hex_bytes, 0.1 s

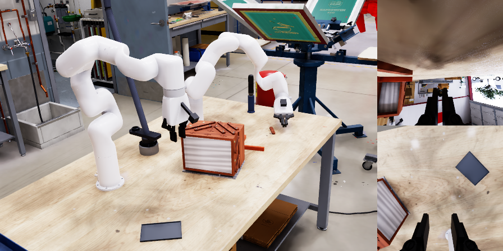R -79 587 1321, 0 100 0, -73 0 -69, 34. L 462 853 1980, -9 53 -84, 99 -1 -11, 6. Camera 907, -3 39 92, 100 7 0

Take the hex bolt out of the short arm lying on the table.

8008008008008008009E38058038008067F3803FFF
